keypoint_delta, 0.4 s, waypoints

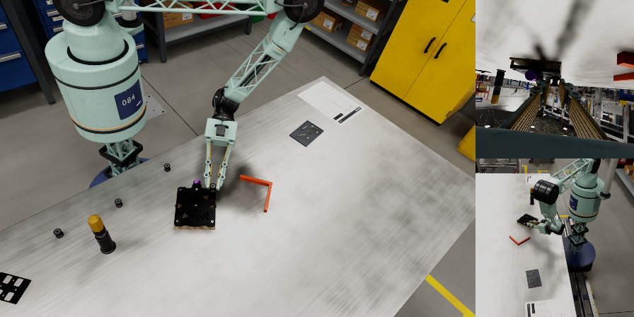R 1 948 672, -9 38 -92, 100 0 -10, 23. Base. Camera 1011, 7 76 64, 100 -9 0

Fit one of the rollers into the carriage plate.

R500506500512500499487500501 B500500500
